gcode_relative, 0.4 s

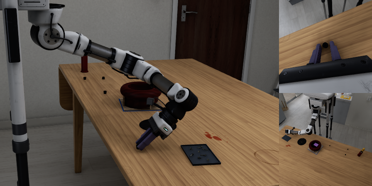R 514 -296 777, -68 12 -72, 17 99 1, 26. Base. Camera 84 -1475 1347, 32 90 -29, 94 -33 3

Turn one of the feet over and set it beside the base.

G91 G1 X0.0 Y0.0 Z-0.4 A0.0 B0.0 C0.0 S10.0
